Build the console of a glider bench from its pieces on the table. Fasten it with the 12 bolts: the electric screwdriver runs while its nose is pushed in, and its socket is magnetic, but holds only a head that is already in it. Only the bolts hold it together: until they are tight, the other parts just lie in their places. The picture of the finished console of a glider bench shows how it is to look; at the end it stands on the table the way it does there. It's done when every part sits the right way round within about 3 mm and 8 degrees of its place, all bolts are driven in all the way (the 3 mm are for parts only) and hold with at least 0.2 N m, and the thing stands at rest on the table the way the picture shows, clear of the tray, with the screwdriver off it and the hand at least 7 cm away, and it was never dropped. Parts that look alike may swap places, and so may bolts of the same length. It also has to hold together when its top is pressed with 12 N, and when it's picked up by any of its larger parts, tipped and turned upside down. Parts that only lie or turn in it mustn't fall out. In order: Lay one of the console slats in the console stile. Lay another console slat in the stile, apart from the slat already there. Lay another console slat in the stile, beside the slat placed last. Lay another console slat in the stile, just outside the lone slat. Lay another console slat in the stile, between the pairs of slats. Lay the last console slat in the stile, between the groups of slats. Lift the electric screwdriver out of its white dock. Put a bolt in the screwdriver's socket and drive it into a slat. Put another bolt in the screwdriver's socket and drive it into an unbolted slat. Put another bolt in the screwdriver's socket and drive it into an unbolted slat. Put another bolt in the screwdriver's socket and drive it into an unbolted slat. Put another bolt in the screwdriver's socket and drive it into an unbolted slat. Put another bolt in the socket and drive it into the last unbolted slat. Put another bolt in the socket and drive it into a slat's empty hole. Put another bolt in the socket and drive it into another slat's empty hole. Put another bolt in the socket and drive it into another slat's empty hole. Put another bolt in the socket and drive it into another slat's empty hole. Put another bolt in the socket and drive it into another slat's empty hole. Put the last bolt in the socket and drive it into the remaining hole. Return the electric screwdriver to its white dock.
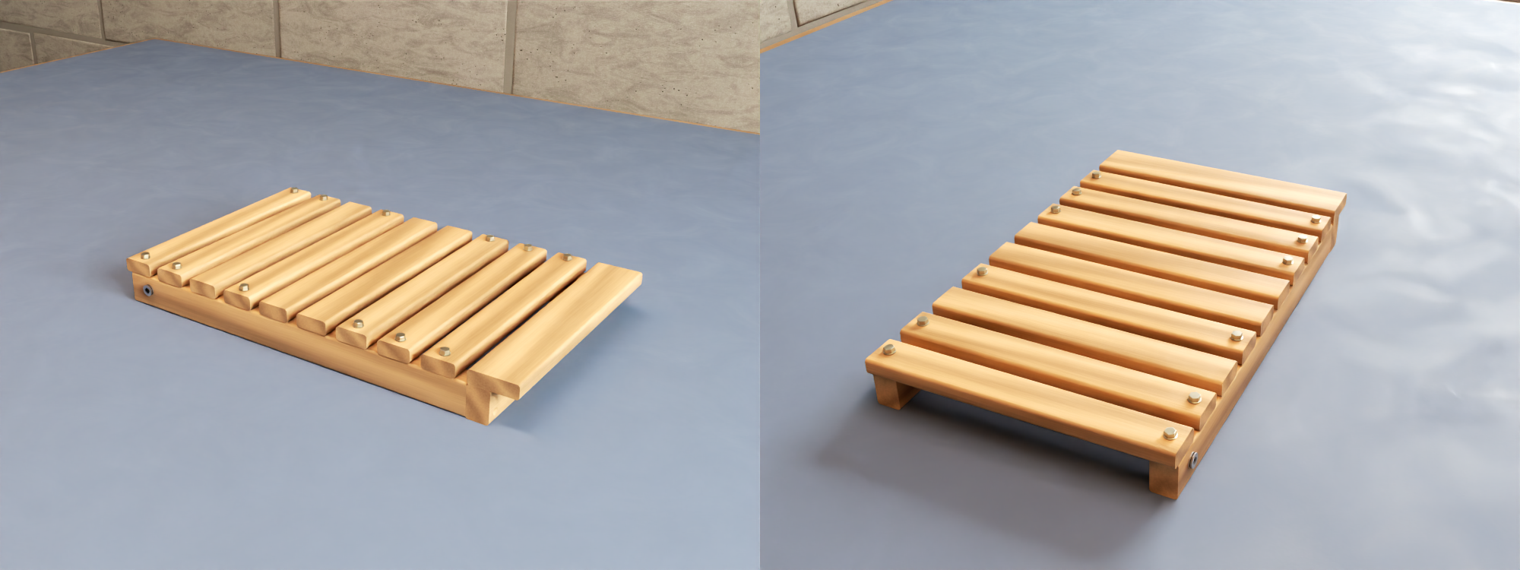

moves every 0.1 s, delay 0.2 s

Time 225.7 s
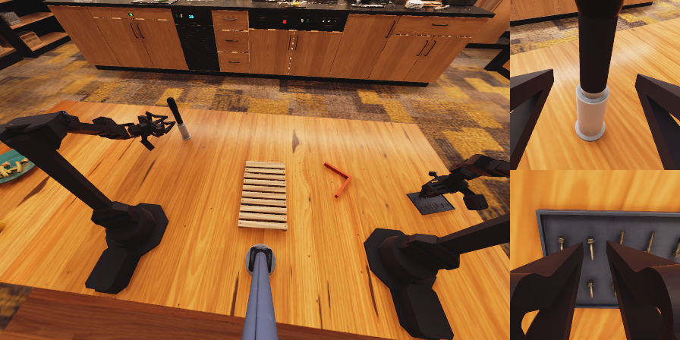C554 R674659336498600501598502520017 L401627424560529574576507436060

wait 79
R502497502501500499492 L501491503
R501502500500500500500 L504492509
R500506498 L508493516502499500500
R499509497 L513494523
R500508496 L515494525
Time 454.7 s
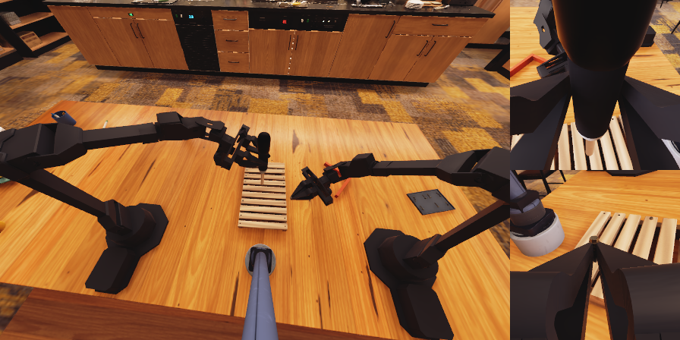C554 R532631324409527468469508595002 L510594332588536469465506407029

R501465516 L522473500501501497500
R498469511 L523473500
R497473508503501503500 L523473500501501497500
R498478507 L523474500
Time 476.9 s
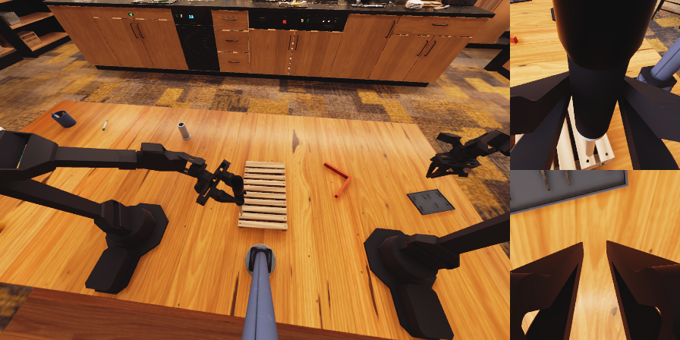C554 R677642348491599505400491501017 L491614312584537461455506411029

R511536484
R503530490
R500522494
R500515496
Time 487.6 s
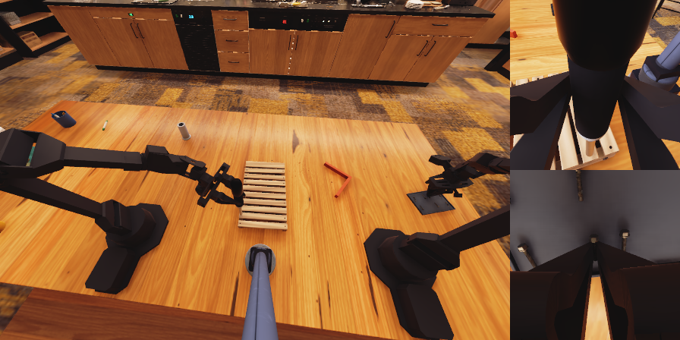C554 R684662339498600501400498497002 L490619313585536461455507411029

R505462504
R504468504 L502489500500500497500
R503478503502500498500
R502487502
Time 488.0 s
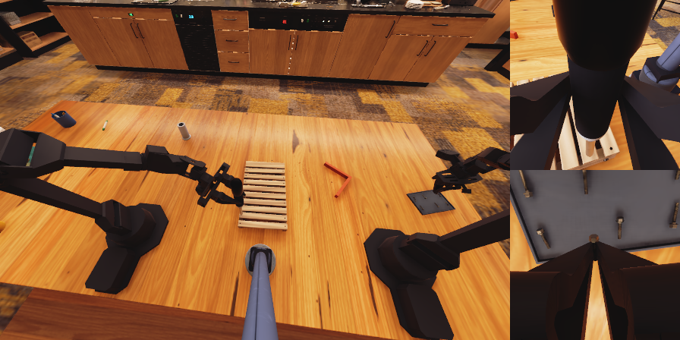C554 R685653339498600502400498497002 L490619313585536461456507411029

R502490503501500498500
R503491503
hold
R503491504502500498500
hold
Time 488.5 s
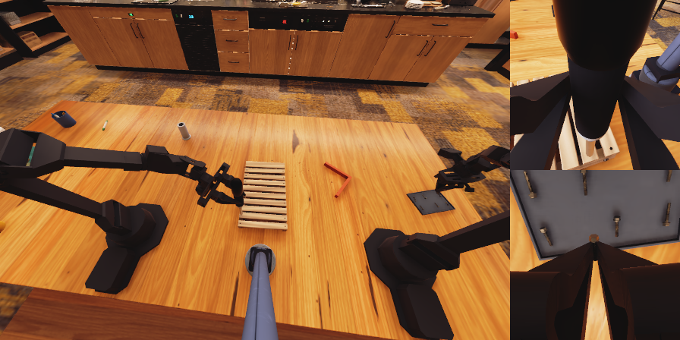C554 R684652339498600501400498497002 L490619313585536461456507411029

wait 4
L501488499
L501488497
L501490497
L501493497500500498500
L501496499499499498500
L501497501
hold
hold
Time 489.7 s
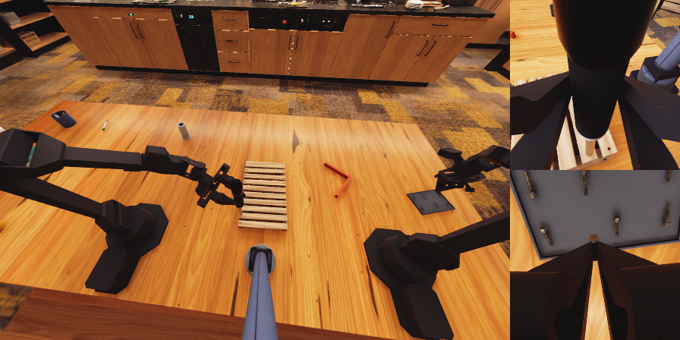C554 R684652339498600501400498497002 L490619313585536460455507411029

L501497501
L500499500500500499500
L500500500500500500500
hold
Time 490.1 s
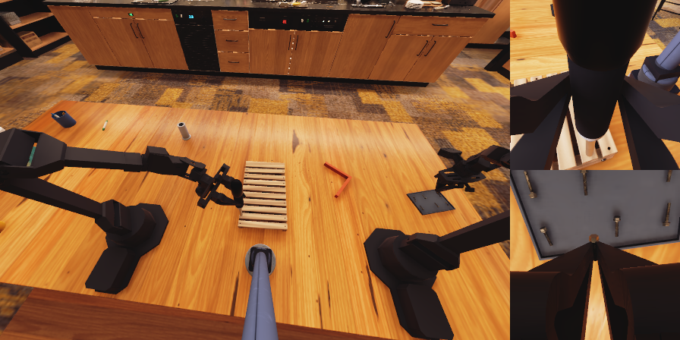C554 R684651339498600501400498497002 L490620313585535461456507411029

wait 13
R503486504
R504476504503500497500
R504464505
R505451506
R500446511504501497500
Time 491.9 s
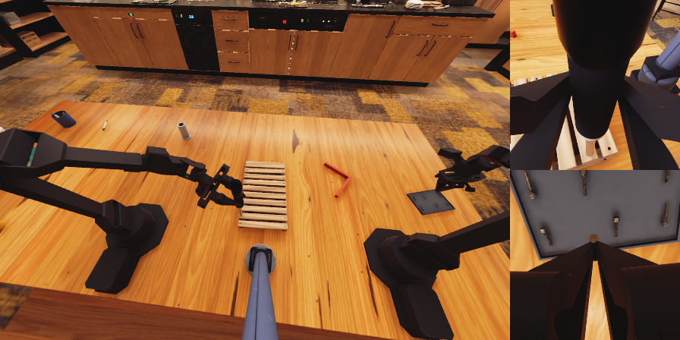C554 R684651339497600500400497497002 L490620313585535461456507411029

R491446519505503498500
R478456531505505499500
R466470543505507501500
R457483550505508502500
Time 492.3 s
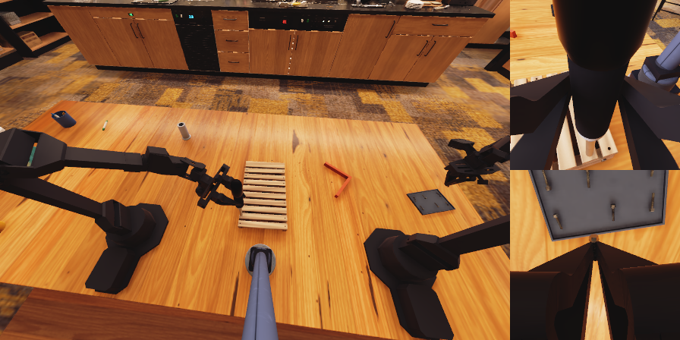C554 R684639341498600502400498498002 L490620313585535461456507411029

R452489552505509503500
R448494549505510504500
R446495547505510504500
R443496544505510504500
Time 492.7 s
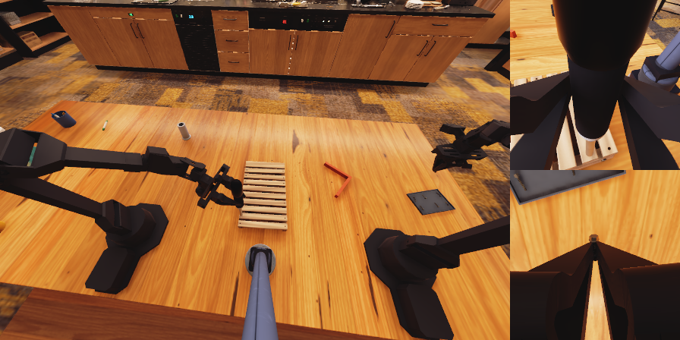C554 R672633354496600506400496508002 L490620313585535461456507411029

R440496541504510505500
R437497537504510505500
R435497534503510506500
R433498531503509506500 L499502500501500500500
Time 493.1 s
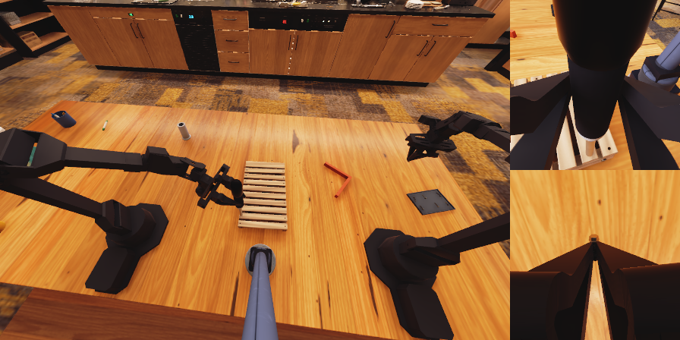C554 R654633367492599509403490521002 L490620313585535461456507411029

R431497527502509507500 L498505499501500501500
R431497523502509507500 L498507500
R431496520501510507500 L497510500501500502500
R431497516500510507500 L497510501501499503500
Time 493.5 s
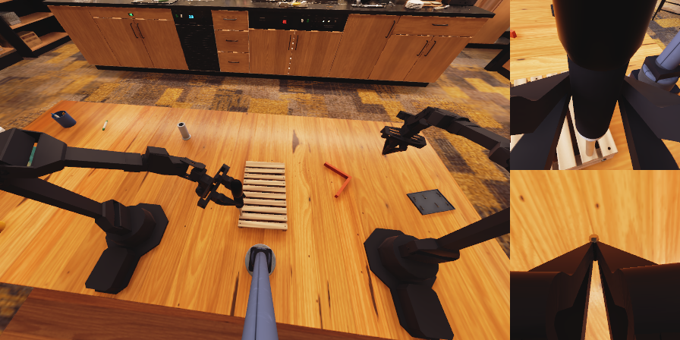C554 R633635376486598511407483532002 L490620313585535461456507411029

R429497512500510507500
R427498507499509507500
R426498503499509508500
R426498499498509508500 L498507500
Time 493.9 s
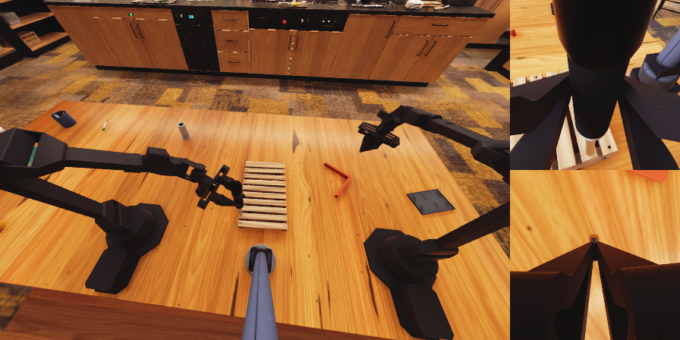C554 R611635380480597510413477544002 L490621313585536461456507410029

R427498496497509508500
R428498492497509507500
R429497487496509507500
R430496482496509507500
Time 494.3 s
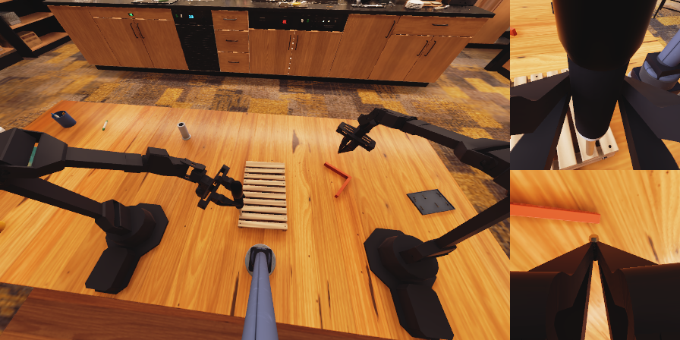C554 R588637379474596508421473555002 L490621313585536461456508410029

R431495479495509507500
R431495476494509507500
R431496474494509506500
R433496471493508506500 L498507500
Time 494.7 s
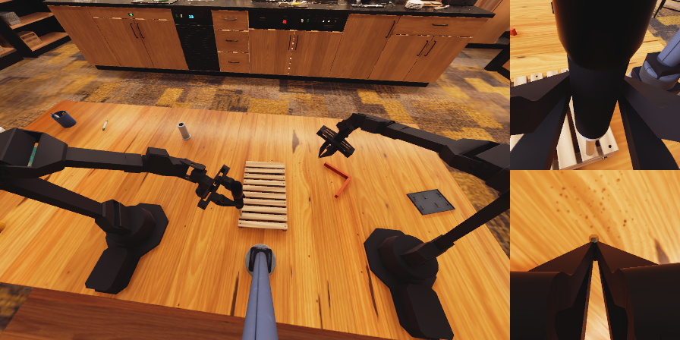C554 R567638372468595505429473565002 L490621313585536462456508410029

R435496469493508506500
R438495466493508506500 L498508501
R440495463492509505500
R442495458492508505500
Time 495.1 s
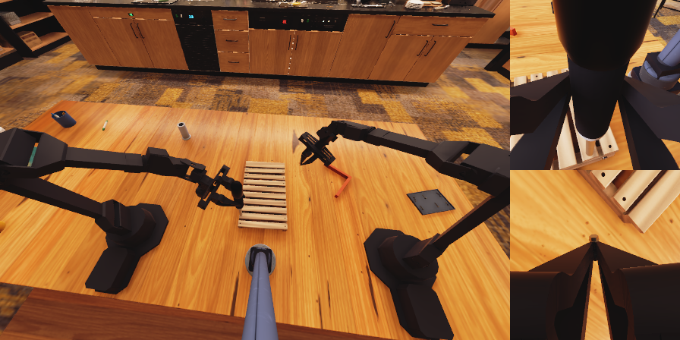C554 R546639362464593499438477575002 L490621313585536462456508410029

R444497454491508505500 L497507501
R446498451491508504500
R448498448490508504500 L497508501
R451498446490508503500
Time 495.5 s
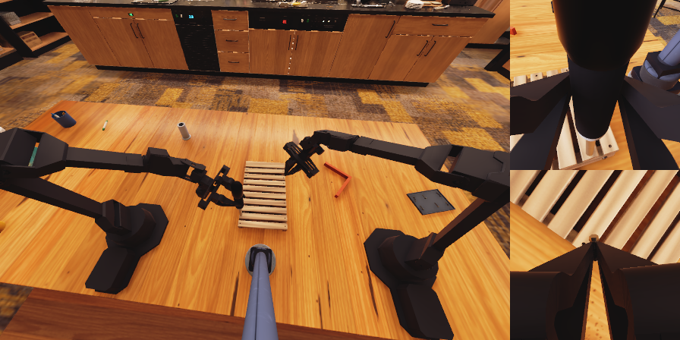C554 R529640349460592493447483583002 L490621313585536462456508410029

R454498443490508503500
R459500444490508502500
R463502446491507501500
R473508455492505501500
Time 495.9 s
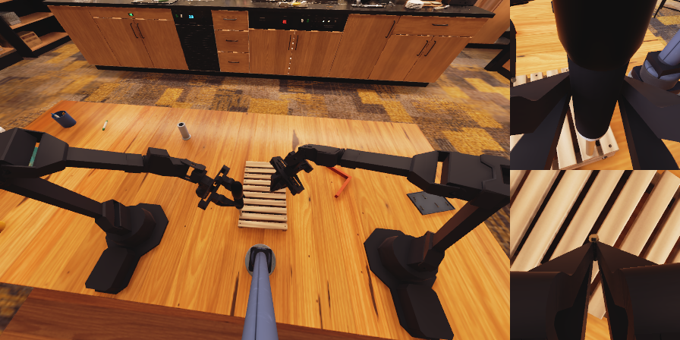C554 R514641331458590485455494589002 L490621313585536462456508410029

R485515468 L497508501
R495519482498502501500
R500519491
R501514496500501500500
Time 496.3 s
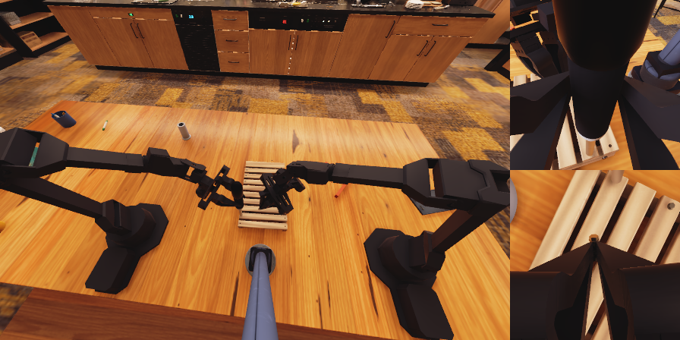C554 R505645315457588479461502592002 L490621313585536462456508410029

R500508497
R499504498 L497508501
R499502498
hold
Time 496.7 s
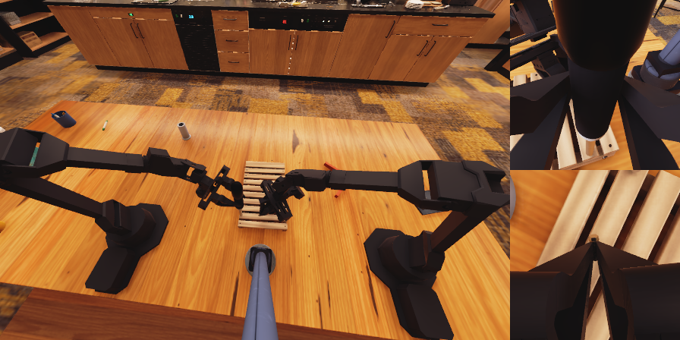C554 R506651313458588479462503592002 L490622313585536462456508410029

R498500498
R498500499
R498500499 L497508501
hold
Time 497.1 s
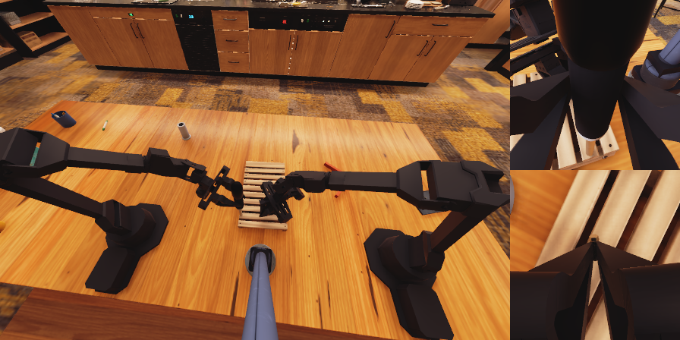C554 R506652313458588479462503592002 L490622313585536462456508410029

R499499499
R499499499
R499500499
R498499499 L497508501
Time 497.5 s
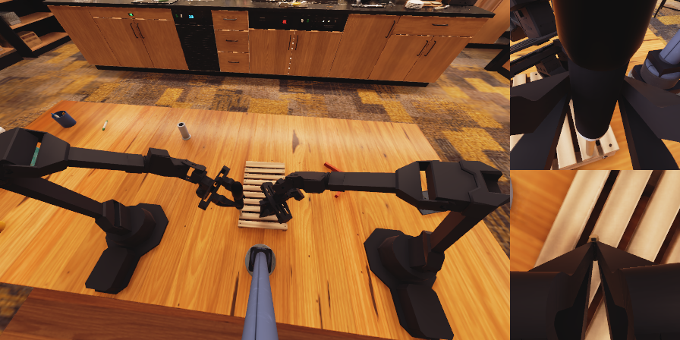C554 R506653313458588479462503592002 L490622313585536462456507410029

hold
R498498499
R499500499
R501501500500500500500
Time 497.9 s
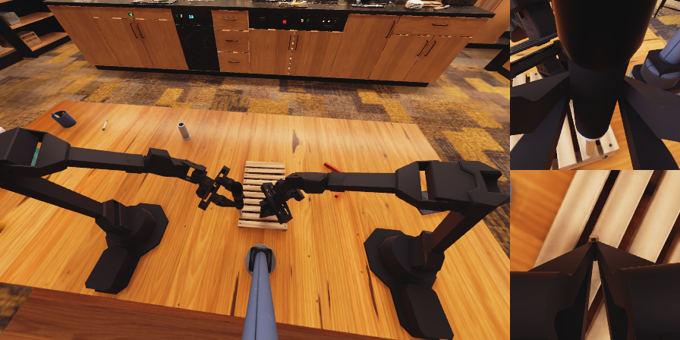C554 R506653313458588479462503592002 L490622313585536462456507410029

R502502499
hold
hold
R502503499500499499500
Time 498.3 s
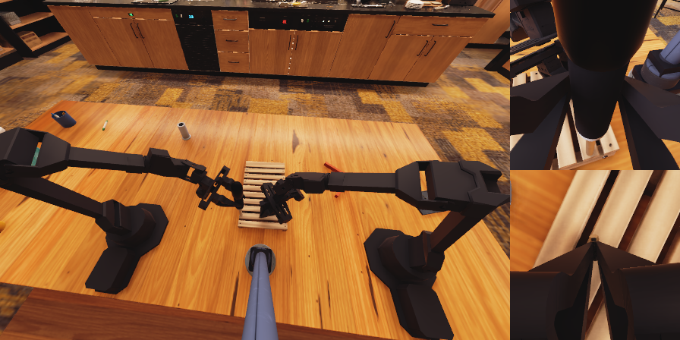C554 R506653313458588479462503592002 L490622313585536462457507410029

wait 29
L498504500501500501500
L500488501501500499500
L502471502501500496500
L503462502
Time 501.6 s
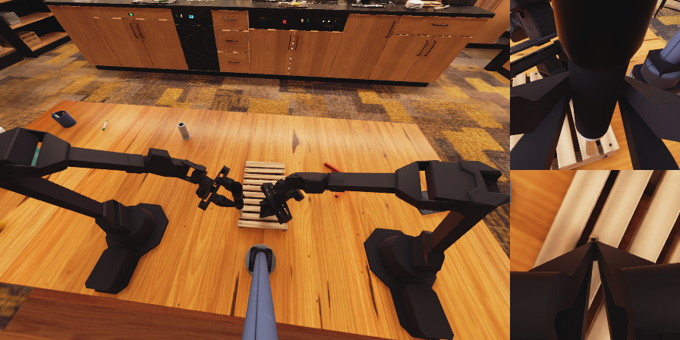C554 R506653313457588479462503592002 L490622313585536462456507410029

L504457502
L504453502
L503456502
L504458503
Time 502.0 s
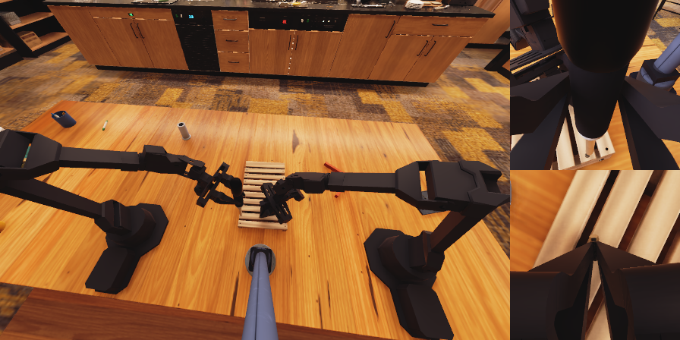C554 R506653313457588479462503592002 L490616313585536461456506410029

R502500499 L506459503
R499484500501500502500 L511464505503501496500
R497468501501500504500 L515468506502501497500
R506461500497499506500 L518470506
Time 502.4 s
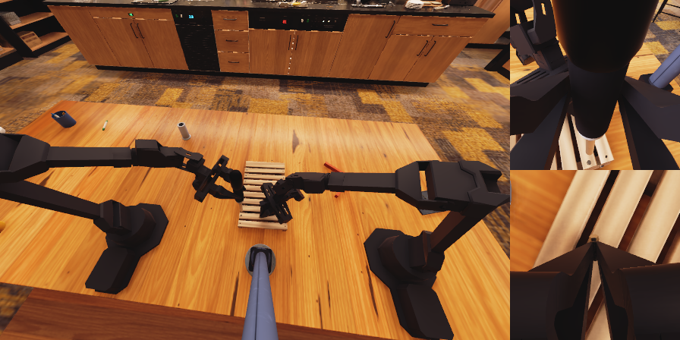C554 R506653312457588479462503592002 L491609313585537461457506410029

R516456500493498508500 L520473506
R529458500486497513500 L521474505
R539464499481497517500 L522474505
R540465498478499523500 L523474506
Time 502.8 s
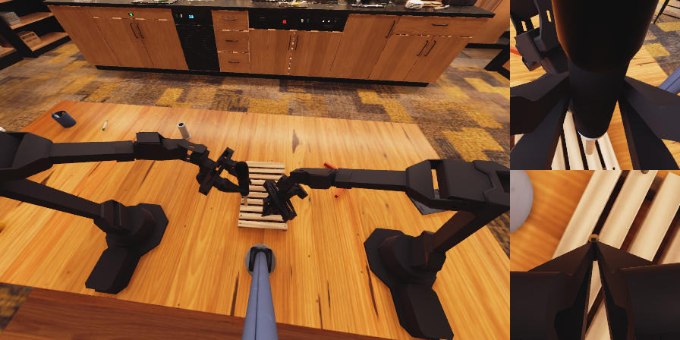C554 R509647312456586474459507591002 L496603315585537461456507410029

R535466500478502528500 L523475507
R529467506481507532500 L522474507
R525468513484511535500 L521475507501500498500
R522468522489516535500 L521474507
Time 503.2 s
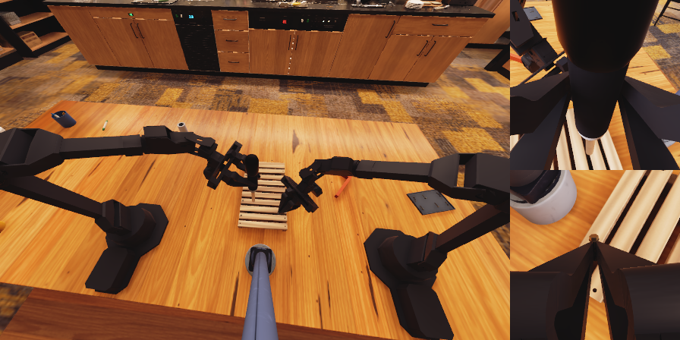C554 R522640311440566455453517587002 L502599317584537461456507410029

R521469529493520534500 L521475507
R521470535498523532500 L522475507
R523470538501525529500 L522475507
R521469537503523524500 L522474506501500497500
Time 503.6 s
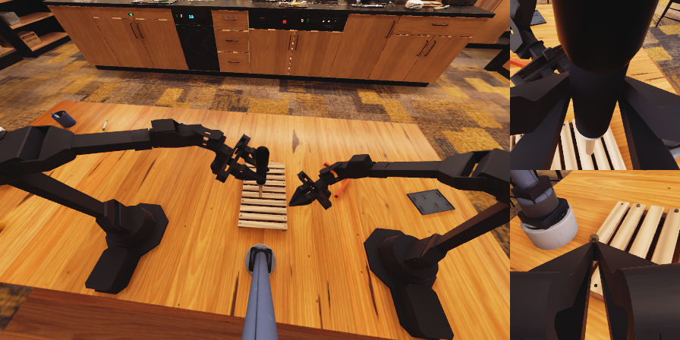C554 R530633318415534460462512592002 L508595320584538462456506410029

R517468532504520519500 L521474506
R509467525504513512500 L522474506
R502467518504507507500 L522475507501500496500
R499470512 L522475507501499496500
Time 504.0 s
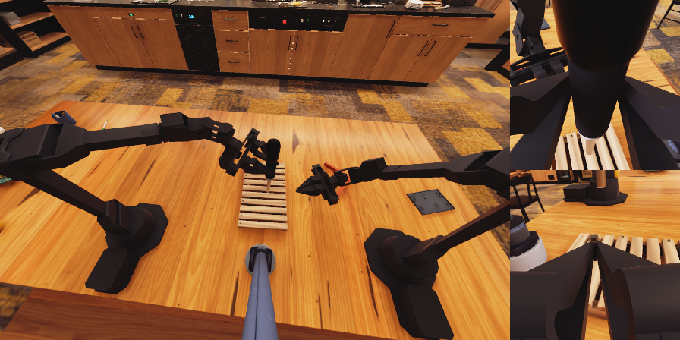C554 R536627329402513483483503598002 L514591322584538462457506410029

R497474509 L522475507
R497479507 L521475507501499497500
R498482506 L521475507501499497500
L521476507501499497500
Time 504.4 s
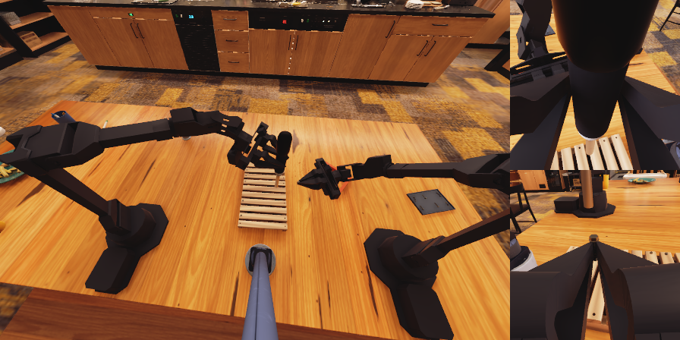C554 R536621332401510486487503599002 L521588325585538463458506410029

R499486504 L522476507502499496500
R499487504 L522475506502498496500
L522475506
R500490502 L522474506501498496500
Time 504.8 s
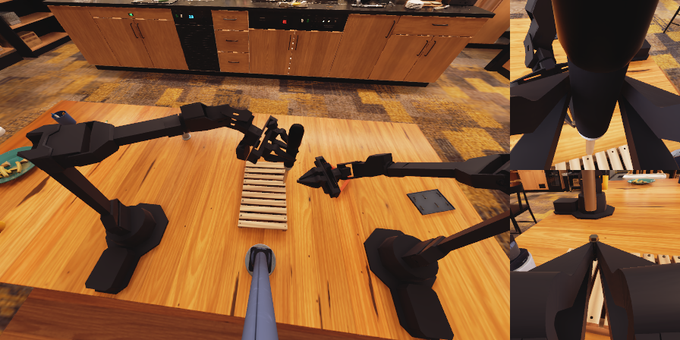C554 R536620333401510486487502599002 L527585328585539465459507409029

R500492501502500502500 L522476507501498496500
R500493501 L519478507501498496500
L516481506501498496500
L511484503
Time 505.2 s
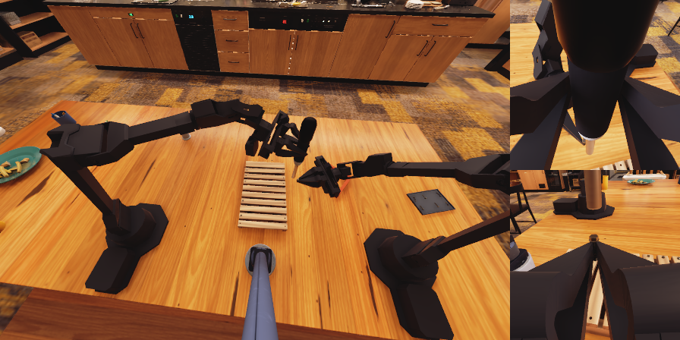C554 R536619333401510486486502599002 L534583330586538467462507408029

L508485501501499495500
L505485500
L503483499
L499479498
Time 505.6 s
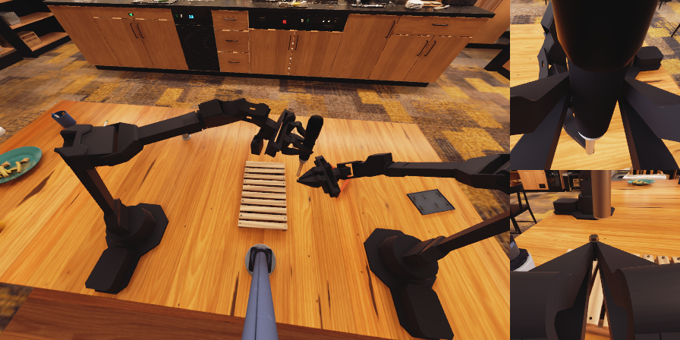C554 R536619333401510486486502599002 L538583332587539468463507407029

L497477498
L497476497
hold
hold
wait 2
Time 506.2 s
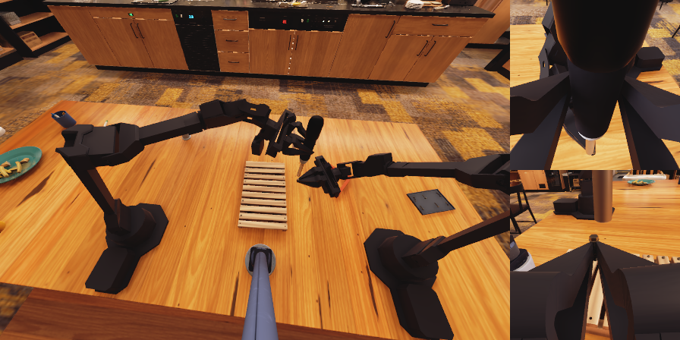C554 R536619333401510486486502599002 L538583332587538468463507407029

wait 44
L496477498501500495500
hold
hold
hold
hold
hold
hold
hold
hold
hold
hold
hold
hold
hold
hold
hold
hold
R500490503
R500485505503501502500
R500482506
R500480507
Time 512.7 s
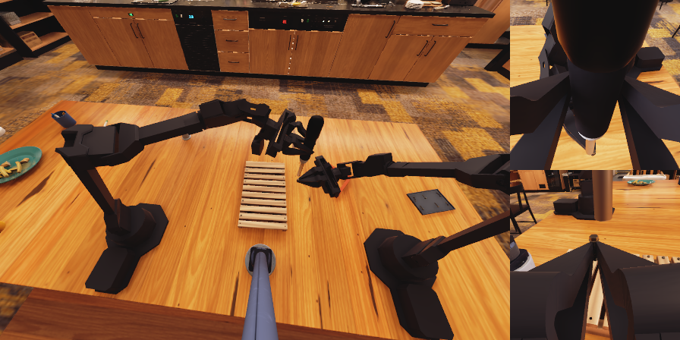C554 R536619333401510486486502599002 L538583332587538468463507407029

R500481506
R500483506
R499482505503500503500 L496480498501500496500
R499478504504500504500 L496484498501500497500
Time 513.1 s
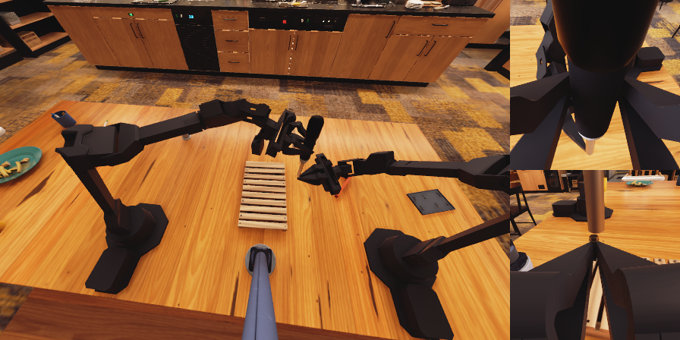C554 R536617334401510487487502599002 L538583332587538468463507407029

R499474503504500506500 L496488498501500498500
R498469503505500508500 L496493498501500499500
R498467503 L496494498
R497467503 L496495498501501500500
